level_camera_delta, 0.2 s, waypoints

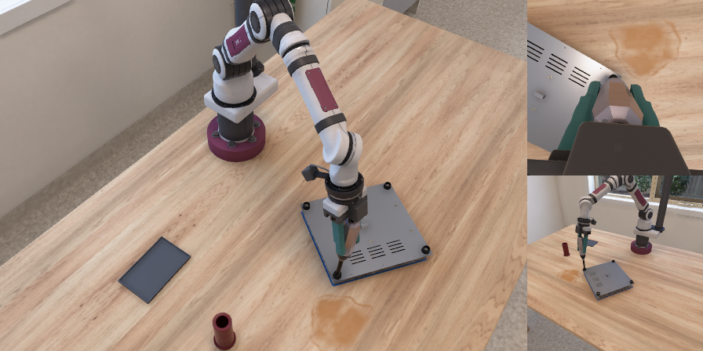R 180 807 484, 16 97 -19, -75 0 -67, 33. Camera 986, 1 77 63, 100 -1 0

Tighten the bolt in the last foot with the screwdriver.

R500503500500500500467
